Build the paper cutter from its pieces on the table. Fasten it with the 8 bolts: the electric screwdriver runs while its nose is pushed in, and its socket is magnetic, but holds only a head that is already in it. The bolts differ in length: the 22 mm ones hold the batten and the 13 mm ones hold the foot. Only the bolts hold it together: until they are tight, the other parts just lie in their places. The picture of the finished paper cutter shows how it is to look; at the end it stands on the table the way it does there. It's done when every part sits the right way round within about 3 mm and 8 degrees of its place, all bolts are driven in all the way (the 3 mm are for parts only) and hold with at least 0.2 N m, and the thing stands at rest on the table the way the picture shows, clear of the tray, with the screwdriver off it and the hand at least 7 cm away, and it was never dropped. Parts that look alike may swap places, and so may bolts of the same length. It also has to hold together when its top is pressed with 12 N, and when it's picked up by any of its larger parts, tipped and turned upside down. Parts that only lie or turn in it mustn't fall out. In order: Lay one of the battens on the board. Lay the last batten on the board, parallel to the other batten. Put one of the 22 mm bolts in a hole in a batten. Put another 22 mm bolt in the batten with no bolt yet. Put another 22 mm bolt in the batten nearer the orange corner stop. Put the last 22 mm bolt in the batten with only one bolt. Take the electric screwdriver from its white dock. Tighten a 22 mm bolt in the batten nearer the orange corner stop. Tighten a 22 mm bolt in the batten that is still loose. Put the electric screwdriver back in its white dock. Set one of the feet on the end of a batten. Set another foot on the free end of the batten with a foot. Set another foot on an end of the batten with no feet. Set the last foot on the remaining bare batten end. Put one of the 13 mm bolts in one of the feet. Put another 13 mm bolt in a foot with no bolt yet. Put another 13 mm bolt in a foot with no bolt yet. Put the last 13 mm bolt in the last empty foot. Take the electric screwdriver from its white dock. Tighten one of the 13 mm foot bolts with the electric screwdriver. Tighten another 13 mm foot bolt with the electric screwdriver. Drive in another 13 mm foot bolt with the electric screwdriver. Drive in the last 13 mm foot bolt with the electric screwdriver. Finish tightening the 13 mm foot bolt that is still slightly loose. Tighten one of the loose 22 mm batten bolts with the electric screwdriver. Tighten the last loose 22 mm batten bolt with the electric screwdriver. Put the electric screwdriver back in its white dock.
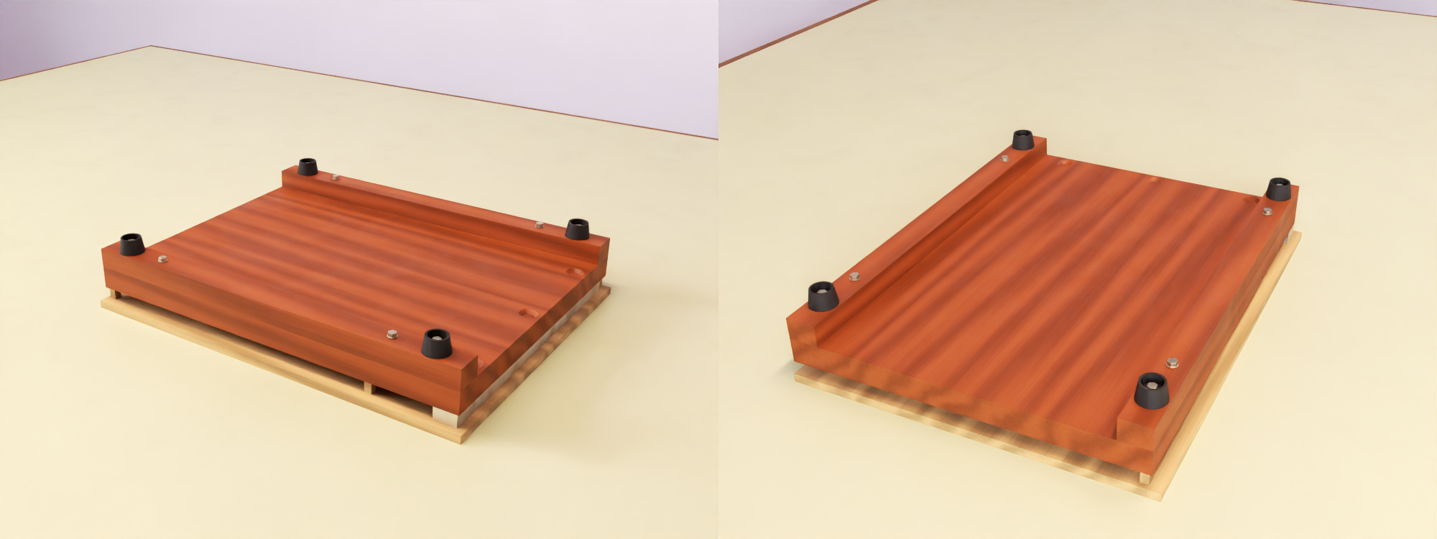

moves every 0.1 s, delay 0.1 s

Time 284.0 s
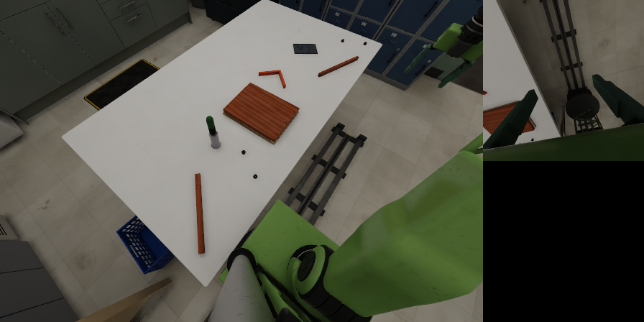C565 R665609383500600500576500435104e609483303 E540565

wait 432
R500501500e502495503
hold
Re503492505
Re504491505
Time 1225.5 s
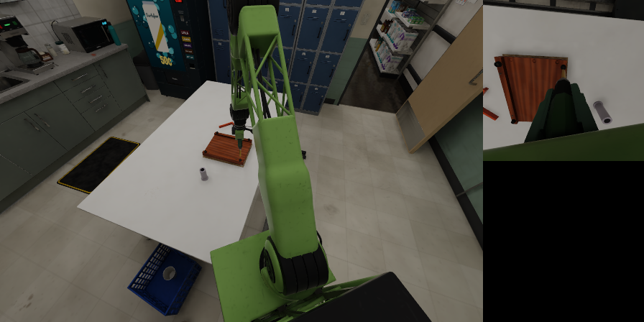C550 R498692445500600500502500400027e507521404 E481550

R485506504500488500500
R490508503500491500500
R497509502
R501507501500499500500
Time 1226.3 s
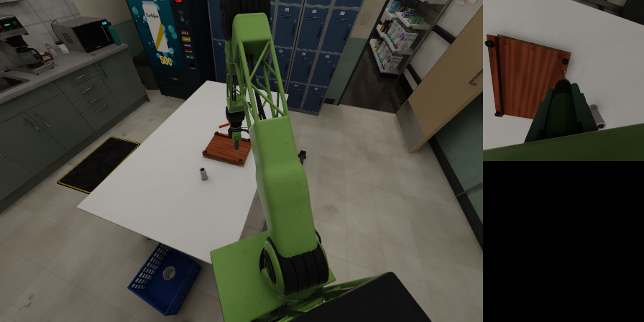C550 R494697446500600500517500401027e503525407 E481550

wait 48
R500500500
R498502500500501500500
R497503501500503500500
R496505501500504500500
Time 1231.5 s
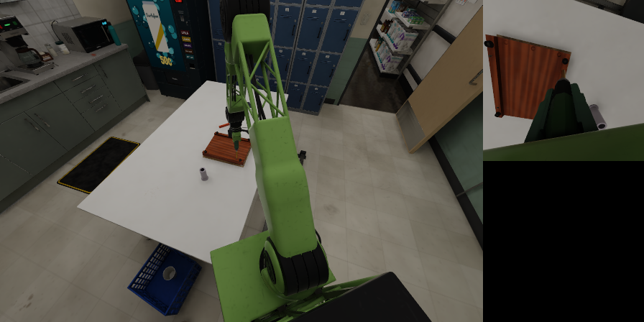C550 R493698447500600500515500401027e503526407 E481550

R497505501500504500500
R497504501500503500500
R498503501
R499502500
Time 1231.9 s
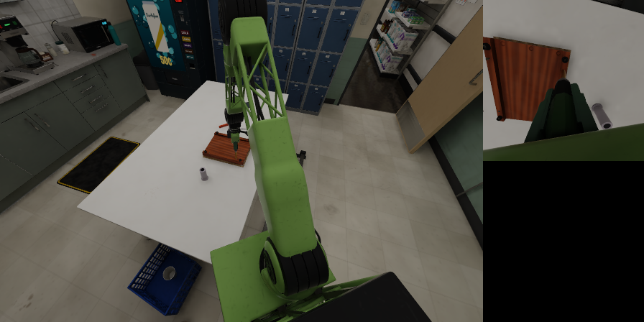C550 R492701447500600500510500401027e502528409 E481550

R500501499
R500501499
hold
R500501500
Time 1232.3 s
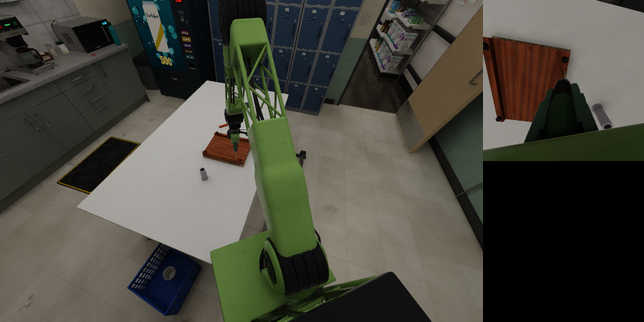C550 R492701447500600500510500401027e501529409 E481550

hold
R500500500
hold
hold
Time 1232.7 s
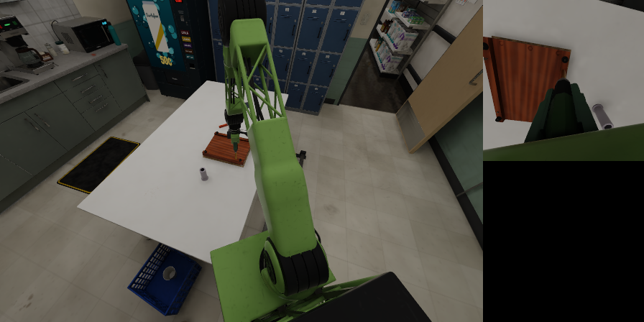C550 R492701447500600500510500401027e501529409 E481550

hold
hold
hold
hold
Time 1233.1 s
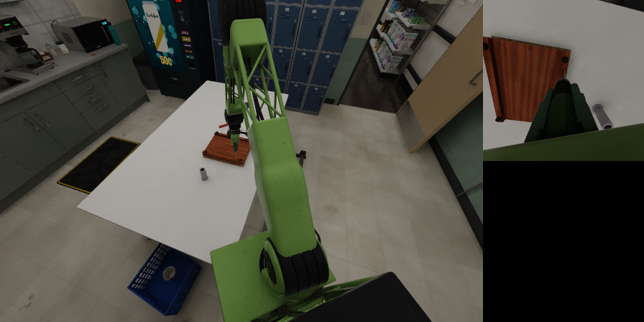C550 R492701447500600500510500401027e501529409 E481550

R500501500
R500502500
R500503500
R500504500
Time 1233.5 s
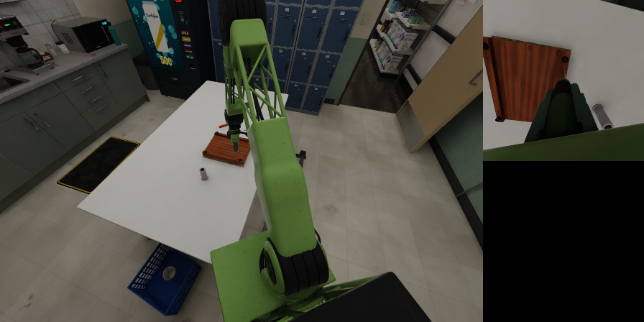C550 R492702447500600500510500401027e501530410 E481550

R500505500
R501506500
hold
hold
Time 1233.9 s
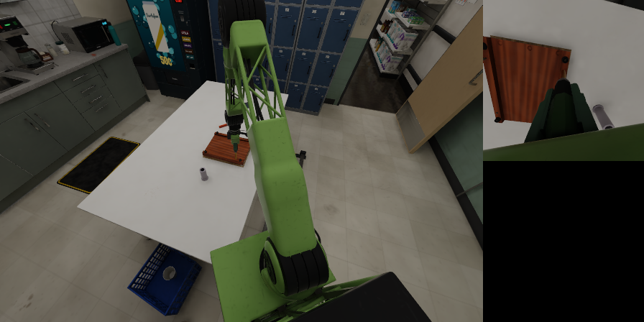C550 R492703447500600500510500401027e501530410 E481550

R500504500
hold
R500504500
hold
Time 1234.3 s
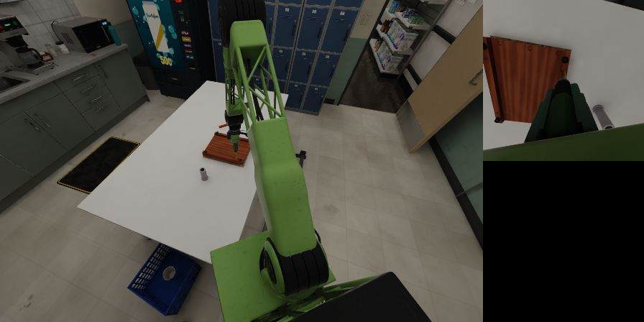C550 R492703447500600500510500401027e501530410 E481550

R500504500
hold
R500504500
hold
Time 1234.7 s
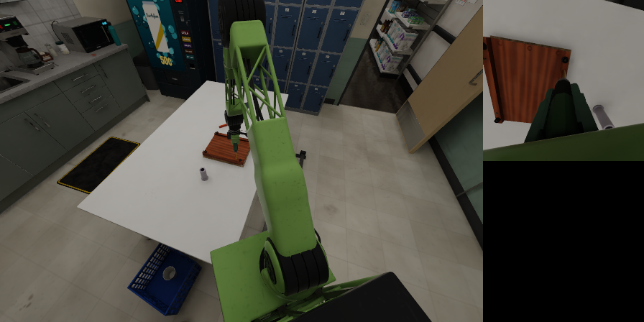C550 R492703447500600500510500401027e501530410 E481550

hold
R500504500
hold
hold
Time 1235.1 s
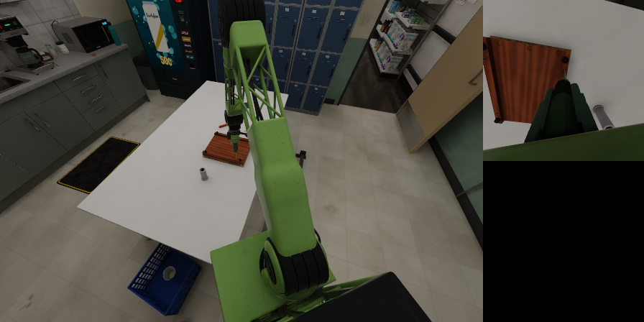C550 R492703447500600500510500401027e501531410 E481550

R500504500
hold
hold
hold
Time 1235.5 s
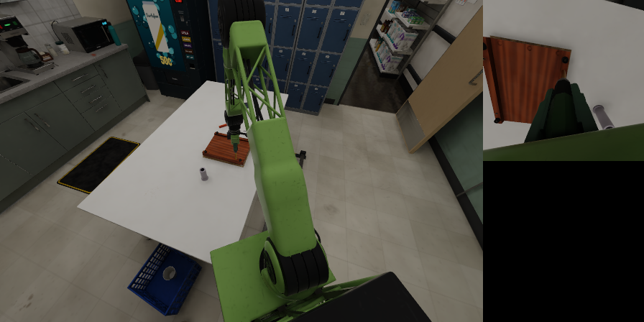C550 R492703447500600500510500401027e501531410 E481550

hold
R500504500
hold
hold
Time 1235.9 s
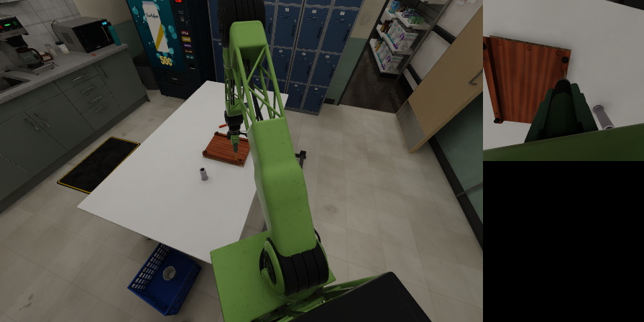C550 R491703447500600500510500401027e501531411 E481550

hold
hold
R500504500
hold
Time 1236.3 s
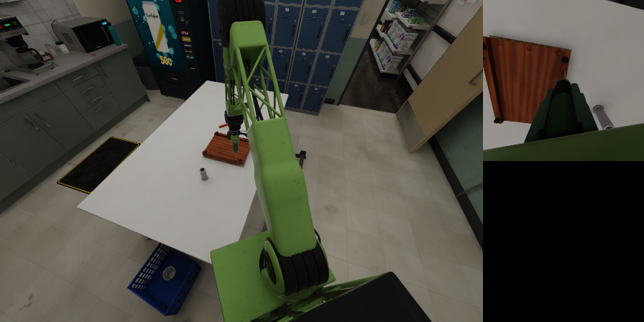C550 R491703447500600500510500401027e501531411 E481550

hold
R500504500
hold
hold
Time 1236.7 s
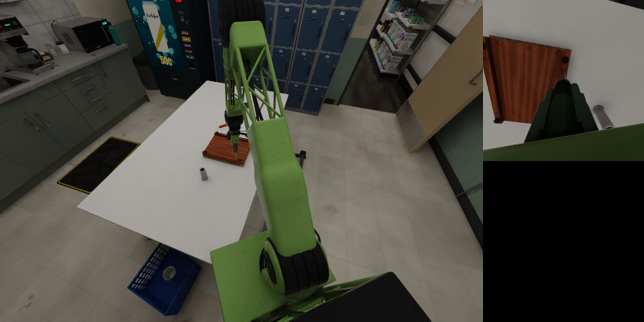C550 R491703447500600500510500401027e501531411 E481550

hold
hold
hold
R500504500
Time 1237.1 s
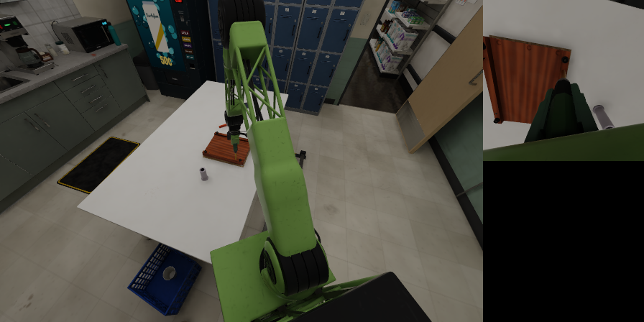C550 R491704447500600500510500401027e501531411 E481550

hold
hold
R500504500
hold
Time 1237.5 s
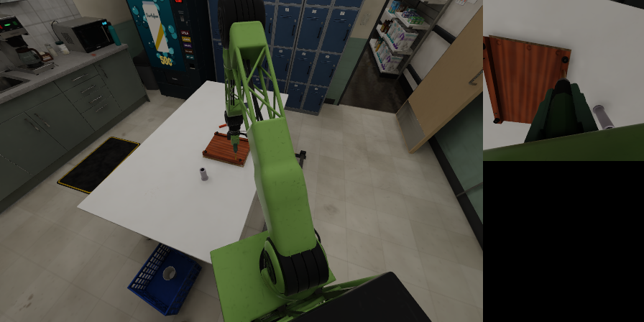C550 R491704447500600500510500401027e501531411 E481550

hold
R501504500
hold
hold
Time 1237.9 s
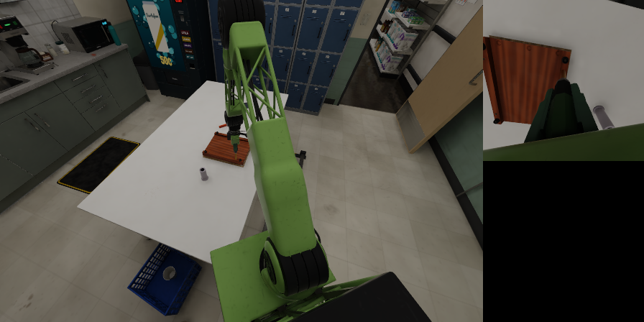C550 R492704447500600500510500401027e501531411 E481550

hold
hold
hold
hold
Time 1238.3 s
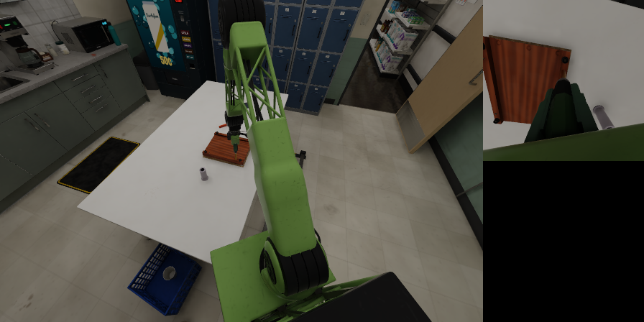C550 R492704447500600500510500401027e501531411 E481550

hold
hold
hold
R501503500
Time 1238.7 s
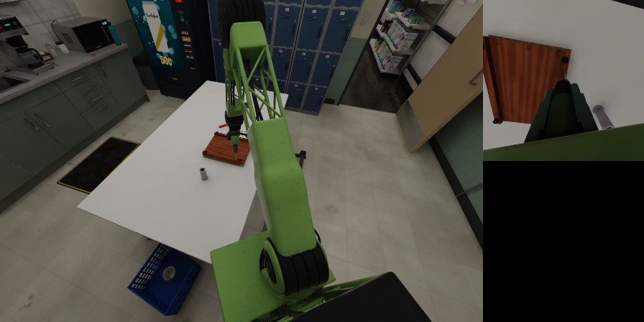C550 R491704447499600500511500401027e501531411 E481550

hold
R501504500
R501503500
hold
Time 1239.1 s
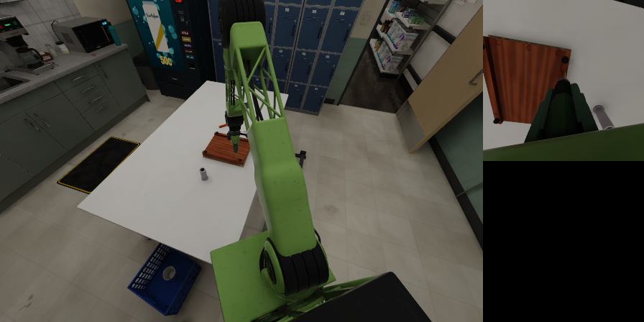C550 R492704447499600500511500401027e501531411 E481550

hold
hold
hold
hold
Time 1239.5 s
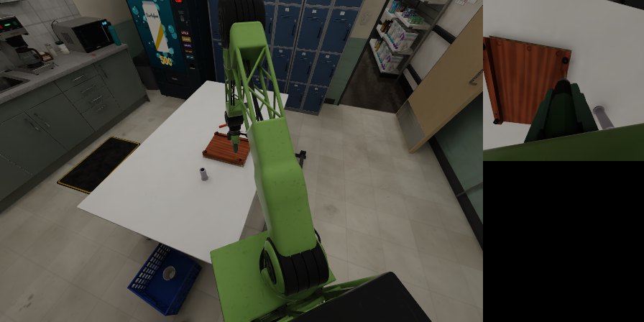C550 R492704447500600500510500401027e501531411 E481550

hold
hold
hold
hold
